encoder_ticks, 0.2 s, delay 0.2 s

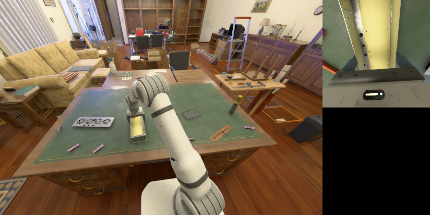R joints -26 44 89 -1 47 20, 598 263 56, 0 0 -100, -11 99 0, 103. Torso joints 430. Base. Camera 7 140 709, 74 -9 -66, -12 -99 0
1750,2544,3066,2040,2587,2276,103,430,0,0,2048

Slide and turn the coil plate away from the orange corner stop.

1750,2523,3088,2040,2586,2226,93,430,0,0,2048
